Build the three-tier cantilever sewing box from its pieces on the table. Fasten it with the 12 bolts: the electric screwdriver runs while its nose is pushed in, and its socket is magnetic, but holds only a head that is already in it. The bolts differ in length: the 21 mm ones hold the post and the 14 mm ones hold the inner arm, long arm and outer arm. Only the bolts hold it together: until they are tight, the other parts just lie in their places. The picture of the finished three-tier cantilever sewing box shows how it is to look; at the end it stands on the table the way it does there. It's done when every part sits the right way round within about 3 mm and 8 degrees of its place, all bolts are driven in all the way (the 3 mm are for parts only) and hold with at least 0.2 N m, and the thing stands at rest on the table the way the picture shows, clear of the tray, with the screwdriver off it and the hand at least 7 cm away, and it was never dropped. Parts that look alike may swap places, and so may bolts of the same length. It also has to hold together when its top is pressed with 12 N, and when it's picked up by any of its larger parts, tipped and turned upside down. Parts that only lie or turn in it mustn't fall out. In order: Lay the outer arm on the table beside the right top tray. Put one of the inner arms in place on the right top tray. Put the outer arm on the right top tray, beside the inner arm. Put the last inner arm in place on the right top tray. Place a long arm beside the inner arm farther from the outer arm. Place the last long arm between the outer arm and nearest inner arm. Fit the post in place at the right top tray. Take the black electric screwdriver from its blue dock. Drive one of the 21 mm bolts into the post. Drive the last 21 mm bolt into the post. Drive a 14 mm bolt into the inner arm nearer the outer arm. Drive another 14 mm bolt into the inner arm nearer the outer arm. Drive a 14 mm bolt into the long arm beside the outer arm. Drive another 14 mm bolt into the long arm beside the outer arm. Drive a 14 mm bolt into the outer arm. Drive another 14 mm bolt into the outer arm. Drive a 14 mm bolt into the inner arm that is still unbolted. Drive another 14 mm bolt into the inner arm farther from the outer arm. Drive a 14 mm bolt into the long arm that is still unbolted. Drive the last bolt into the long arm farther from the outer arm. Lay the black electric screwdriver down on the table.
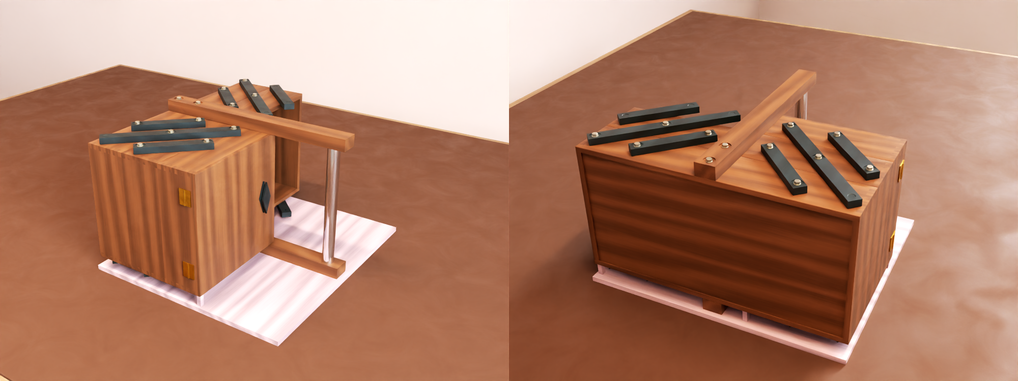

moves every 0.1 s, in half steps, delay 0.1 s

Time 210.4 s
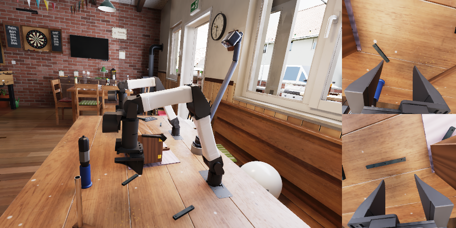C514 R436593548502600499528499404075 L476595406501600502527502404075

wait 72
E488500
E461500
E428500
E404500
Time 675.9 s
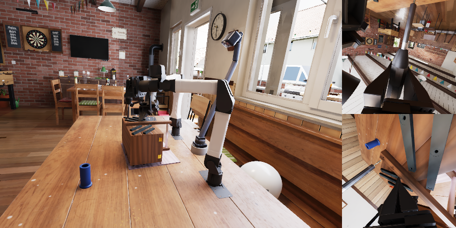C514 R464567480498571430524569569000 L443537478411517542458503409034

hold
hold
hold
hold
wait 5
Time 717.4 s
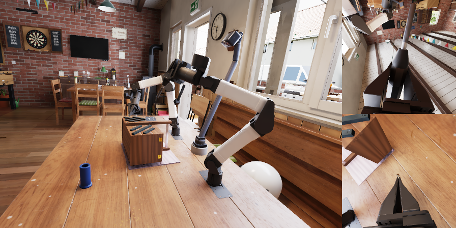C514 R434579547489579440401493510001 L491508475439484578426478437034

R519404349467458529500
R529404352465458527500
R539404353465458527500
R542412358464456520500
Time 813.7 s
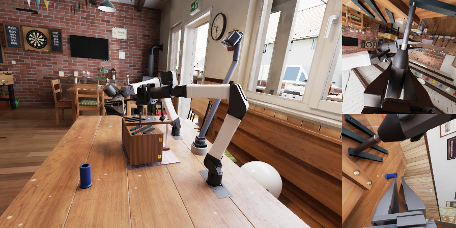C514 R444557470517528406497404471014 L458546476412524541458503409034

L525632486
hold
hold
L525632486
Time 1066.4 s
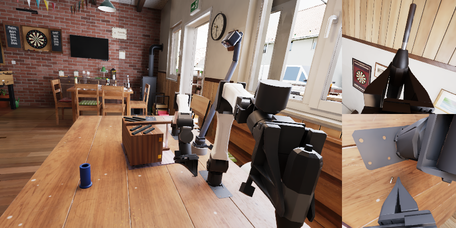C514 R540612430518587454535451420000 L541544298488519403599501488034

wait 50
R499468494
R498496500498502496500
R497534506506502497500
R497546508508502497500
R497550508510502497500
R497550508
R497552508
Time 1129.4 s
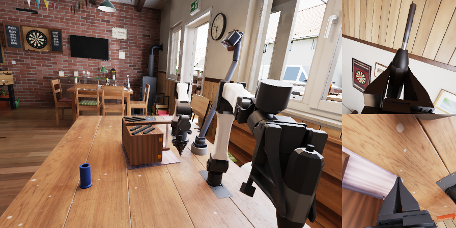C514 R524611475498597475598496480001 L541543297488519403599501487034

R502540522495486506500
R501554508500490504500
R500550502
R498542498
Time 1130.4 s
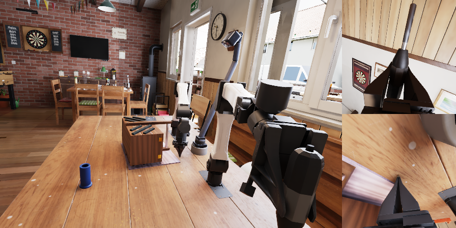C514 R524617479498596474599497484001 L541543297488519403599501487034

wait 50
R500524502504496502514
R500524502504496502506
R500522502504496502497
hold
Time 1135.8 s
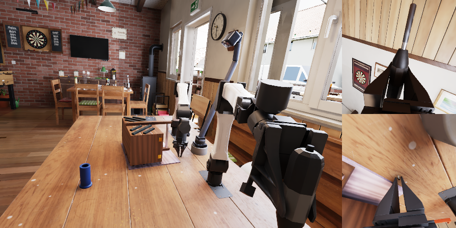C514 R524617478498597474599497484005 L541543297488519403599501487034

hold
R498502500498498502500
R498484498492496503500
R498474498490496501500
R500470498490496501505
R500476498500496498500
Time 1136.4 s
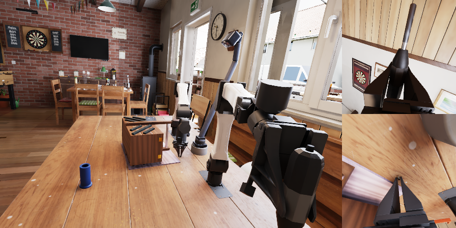C514 R524617478498596473599498485009 L541543297488519403599501487034

R500488500511496495500
R500496500521496492500
R502500498525496490500
R502508502529498491500
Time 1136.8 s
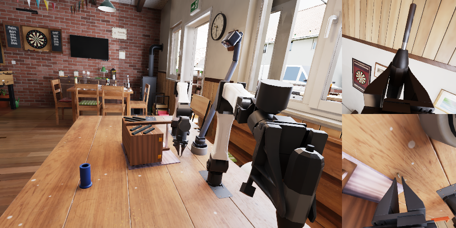C514 R524614477500597474599496485013 L541543297488519403599501487034

R499512514531498491500
R498510516531498491500
R499506512529498493500
R497504508523498494500
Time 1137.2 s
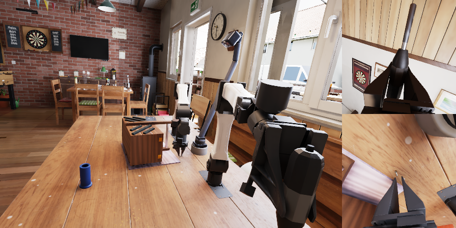C514 R524615477503599485599495485013 L541543297488519403599501487034

R497504506
hold
hold
hold
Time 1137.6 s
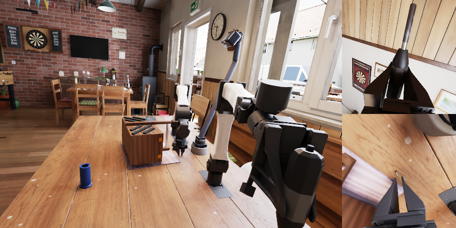C514 R524615477504600491599495484013 L541543297488519403599501487034

hold
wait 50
R494508499
R492510501504496500500
R490514503
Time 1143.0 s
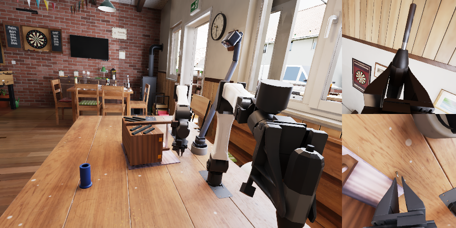C514 R524615478504600492599495484013 L541544297488520403599501487034

R491518505506496501500
R493522507
R493528507508498501500
R493530509510498501500
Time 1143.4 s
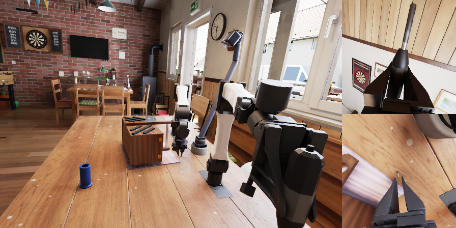C514 R524615478504600492599495485013 L541544297488520403599501487034

R493534509
R493532509510498501500
hold
hold
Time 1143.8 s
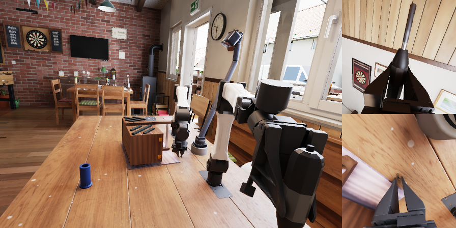C514 R524618478504600495599495485013 L541544297488520403599501487034

hold
R494516503506500501493
hold
hold
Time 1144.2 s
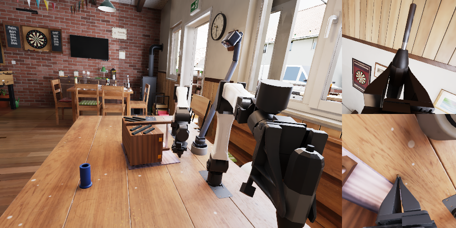C514 R524618478504600495599495485003 L541544297488520403599501487034

R494516503
R494516503504498500495
hold
hold
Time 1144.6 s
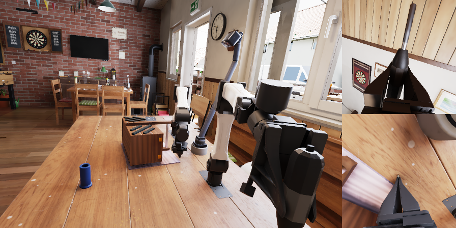C514 R524618478504600495599495485001 L541544297488520403599501487034

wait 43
L501414494471500505500
L503410494470500503500
L504410496
hold
hold
hold
hold
hold
hold
R494502503502500500500 L494410503472502503500
R496466500498504502500 L474408523472510501500
R500430498494508499500 L449402547472518501500
R508402499493516493500 L424392575472528501500
R517374494490528483500 L401380603470536501500
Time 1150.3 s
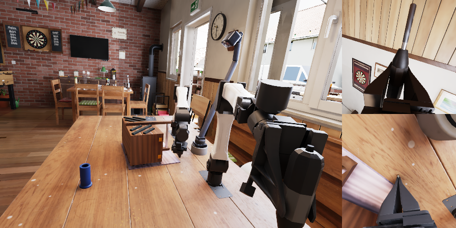C514 R524617479504600496599496485001 L540543299486520403599501486034

R525354488483546470500 L385368621468544503500
R527350489482564458500 L385364629463546504500
R523356492485576448500 L392370632463546504500
R518366498492582443500 L400382635467546505500
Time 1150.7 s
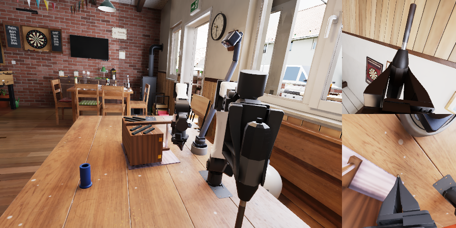C514 R526601477512598487594484470001 L524535313469516406595500469034

R518378502498584438500 L406394635469546505500
R516382504500582436500 L410402638471546505500
R512380499501580432500 L413406646469548507500
R505374494499578432500 L415408650469550509500
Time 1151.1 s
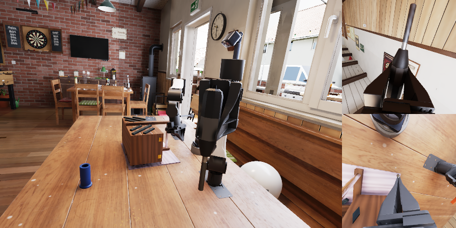C514 R525588476529593477571463440001 L511528331451510414587498450034

R495370489497574429500 L420408653469552511500
R485372486495572427500 L425410651469552513500
R473376487497568427500 L429414650468552515500
R459380488497566425500 L433418650470554515500
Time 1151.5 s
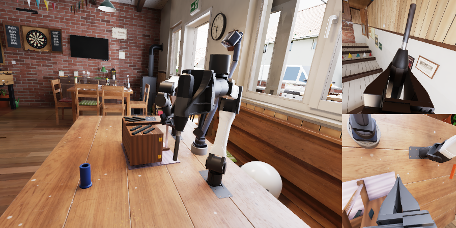C514 R522573474543582462535447423001 L499522350432505427573496432034

R449388489497564425500 L438422655470556515500
R437396492497562427500 L446422655470556517500
R424404496499560430500 L456424658470556519500
R413410503499558430500 L464422659470558523500
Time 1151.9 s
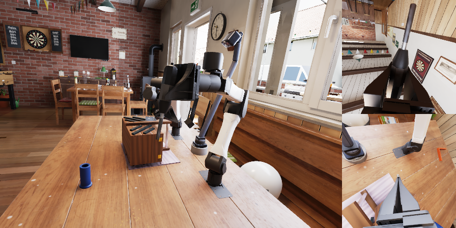C514 R512561473551568448494442419001 L489518371415499447553494416034

R403414508497556431500 L472414660469558527500
R398420514497554433500 L478406659469560531500
R396422520496550437500 L484406659471560533500
R403418524496546443500 L490408662471562533500
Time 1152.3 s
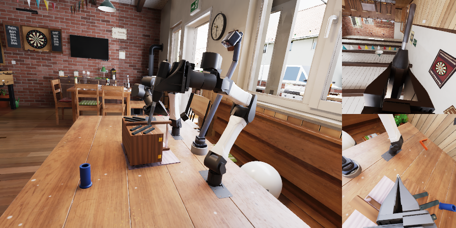C514 R497553474551555434456450425001 L483514392404493472529491405034

R419412526495540453500 L498410665472562535500
R443410522495532465500 L504412663474564536500
R477416514496520481500 L512414660476564536500
R501420506496510496500 L516420656478564536500
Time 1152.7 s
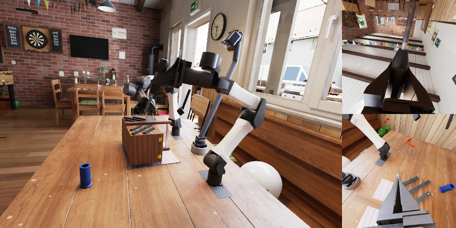C514 R484546476547546424433462436001 L480511415401488502499488401034

R518426504496504502500 L516430656482564534500
R524438504 L518436659484564535500
L524440657486564535500
L533434654488564537500
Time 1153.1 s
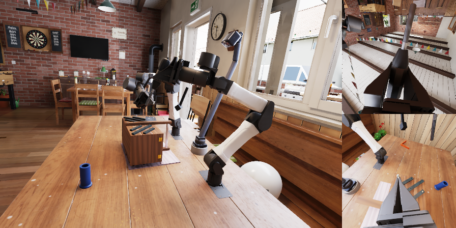C514 R484539476545544422432461438001 L481510437407486534469485406034

L544418645490562541500
L551408638494558544500
L554408624496554544500
L554406606500546542500
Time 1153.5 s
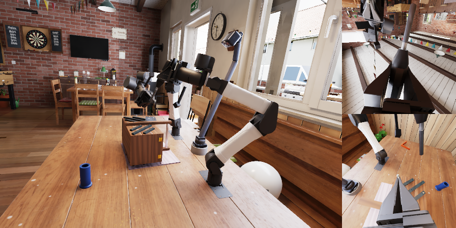C514 R484539476546544423431462438001 L485510458422485561442481421034

R512476505498500504500 L548404581502536542500
L542404559504528541500
L538402540506520541500
L534402525508514539500
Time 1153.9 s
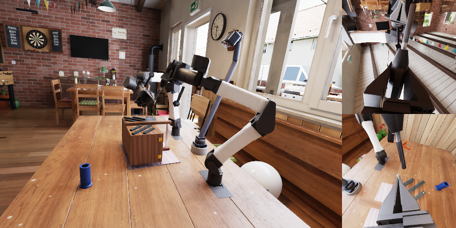C514 R484539476546544423431463438001 L489510472435485575428480434034

hold
hold
hold
hold
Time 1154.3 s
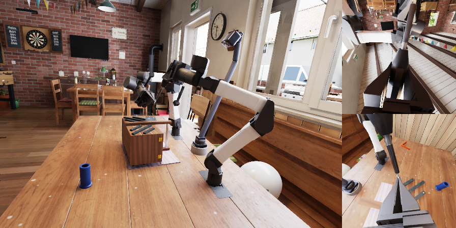C514 R484539476546544423431463438001 L490510474438485577426479437034

hold
hold
hold
hold
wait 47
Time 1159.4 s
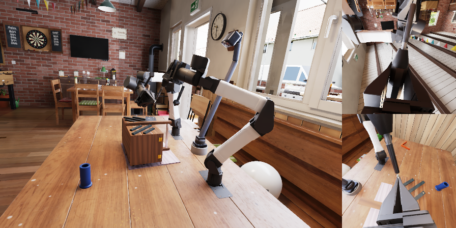C514 R484538476545544423431462438001 L490510474439485577426479437034

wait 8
R510480505498500500500 L520412496
R512480501497498494500 L519424494509500529500
R514482499497496490500 L515432493509498527500
R516480498497496488500 L515434493510498525500
R518478498495496487500 L515438493
R520472500493494487500 L511446493508498521500
R520468502491494489500 L507454495506496519500
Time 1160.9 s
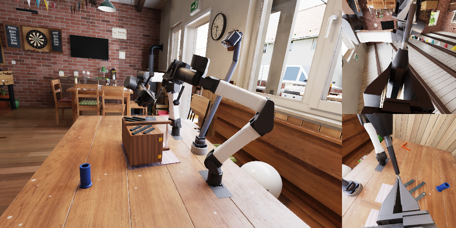C514 R485537476547542423431464438001 L490510474438485577426479437034

R520466502491494491500 L505460494507496515500
R520466504491494493500 L503464494
R520468504491494493500
L503464494507496515500
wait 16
R518470502492494495500 L503466494
R516474502494496495500 L501466494505496515500
R518470502492496495500 L501470494505496513500
R526460503486492495500 L499474494503496512500
R524458504 L498476496503496510500
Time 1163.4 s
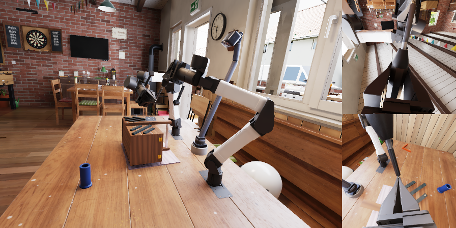C514 R486537476548541423430465438001 L490510474438485577426478437034

R516460506488496495500 L496480496503496508500
R512462505490498495500 L494484495
R512460505 L492486495501496506500
R515456508486496495500 L492488495
R521450512480490498500
R523448514476488500500
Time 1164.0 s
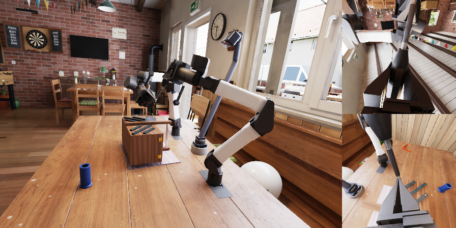C514 R485536476548541422429466438001 L490510474438485577426478437034

hold
R521452514478490500500
R515456512484494498500
R513460509486496499500
R511460509
R515456510484494498500
R519450514478490502500
R523446514474488501500
R522446516474486503500
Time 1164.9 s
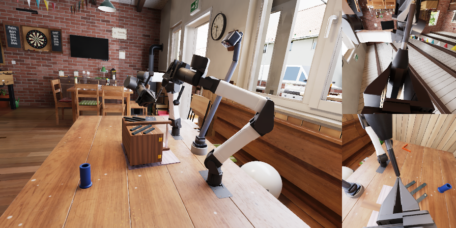C514 R485536476548541422430464438001 L490510474438485577426478437034

R519450514478490502500
R513458511484494500500
R513460507488496497500
R518462506
R524458504486492495500
R529452509482490496500
R529448509478488496500
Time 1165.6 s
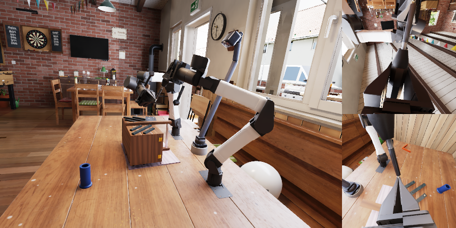C514 R485536476548541422431463438001 L490510474438485577426478436034

R531448509
R529452507482488494500
R524458504489492493500
R520460504488494495500
R516460506488496499500
R513460507486496501500
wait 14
R516462506488496499500 L494486495
R516468502492496495500 L497476494503496510500
R518470498497498492500 L499468494505496513500
R524464498491494491500 L499470494
R528458501487490493500 L497472494503496510500
R520460502489494493500 L495476493
R514464503490496495500 L495482493501496508500
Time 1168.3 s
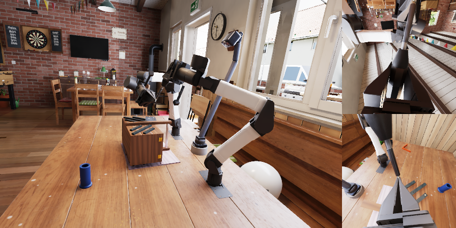C514 R485536476548541422430465438001 L490510474438485577426478436034

R512462503490498495500 L492486495501496506500
R514458505488496495500 L490488495
R519452508482492496500
R523448512478488500500
R523448512476488500500
hold
R517454510482492500500
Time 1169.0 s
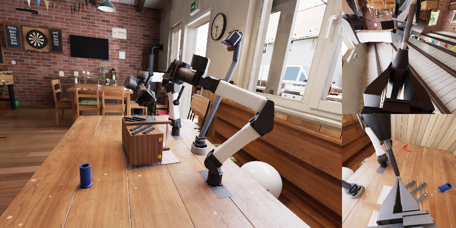C514 R485536476548541422429465438001 L490510474438485577426478436034

R513460507486496499500
R511460507
hold
R517454510480492500500
R521448512476488502500
R521448514474488503500
R519450514
R515456512480492502500
R511460507486496501500
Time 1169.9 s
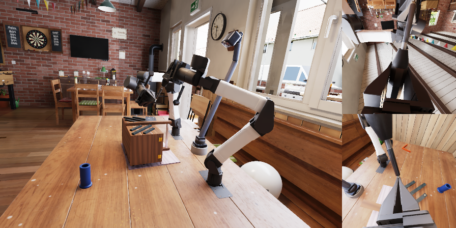C514 R485536476548540422430464439001 L490510474438485577426478437034

R516462506488496497500 L491488493
R522460504488494497500
R527454507484490496500
R531448509480486496500
R533448509
R533450507
R530456505486490495500
R524462504490494495500
R520464506488494499500
R515464508486494501500
R515464510486494503500
hold
hold
hold
R515464508
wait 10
R515462508 L491490493
R523450508482490500500 L484506494498494500500
R535432512474486495500 L479528494497494492500
R545416515468482495500 L472550495494492483500
R557400518463478492500 L466574495490492477500
R564388522459474492500 L462590494489490471500
R572376527455470489500 L463600492487490467500
R573374529453470489500 L465600492487490467500
hold
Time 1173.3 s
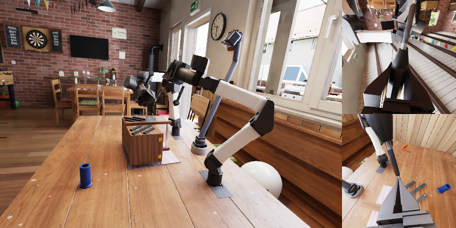C514 R485536476548540422430464439001 L489512475438487577426478437034

hold
R569380529 L467592493
R552408523466478495500 L479554492494492481500
R529444515480488498500 L495504491500494500500
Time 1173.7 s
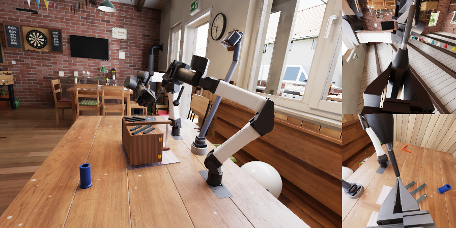C514 R486535476549539422430464439001 L489512475438488577425479437034

R513470509490494501500 L507468491505496513500
R500490504498500504500 L517440490508498523500
R494502501502502504500 L515432489508498525500
R490508499505504507500 L513430487507496527500
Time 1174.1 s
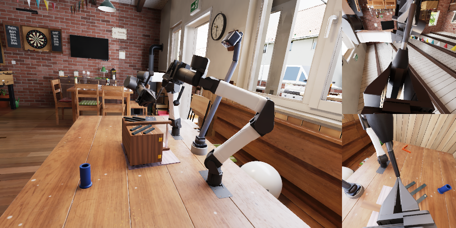C514 R486536476549540422430464438001 L490510474438485577426479437034

R490510499505506509500 L513428487507496527500
hold
R492510499
hold
L513428489
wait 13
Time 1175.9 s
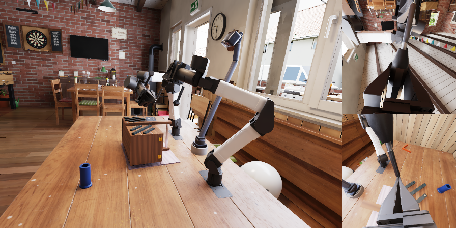C514 R485537476548541422430464438001 L490510474438485577426479436034

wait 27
R494506499503504506515
R494506499503504506513
R494506499
hold
R495496506500500504500
